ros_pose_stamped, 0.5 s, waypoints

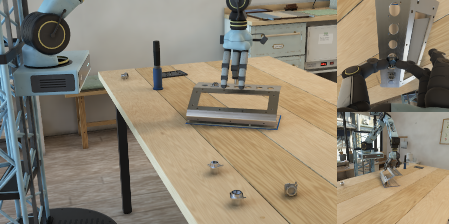R 721 53 143, -1 0 -100, -34 -94 0, 16, tips 0 -23 158, 30 100 174, 0 16 160, -30 100 174. Camera 408 -1680 579, 3 95 -31, 100 -4 -3
pose: {position: {x: 0.7208, y: 0.0526, z: 0.1434}, orientation: {x: 0.985, y: -0.172, z: -0.004, w: 0.000}}
gripper: {position: 0.0161}
thumb: {thumb_x: 0.0000, thumb_y: -0.0230, thumb_z: 0.1577}
index: {index_x: 0.0303, index_y: 0.1000, index_z: 0.1736}
middle: {middle_x: 0.0000, middle_y: 0.0164, middle_z: 0.1598}
ring: {ring_x: -0.0303, ring_y: 0.1004, ring_z: 0.1735}

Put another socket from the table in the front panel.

pose: {position: {x: 0.7191, y: 0.0534, z: 0.1395}, orientation: {x: 0.985, y: -0.168, z: 0.040, w: 0.010}}
gripper: {position: 0.0015}
thumb: {thumb_x: 0.0000, thumb_y: -0.0214, thumb_z: 0.1561}
index: {index_x: 0.0303, index_y: 0.1002, index_z: 0.1742}
middle: {middle_x: 0.0000, middle_y: 0.0138, middle_z: 0.1582}
ring: {ring_x: -0.0303, ring_y: 0.1005, ring_z: 0.1730}
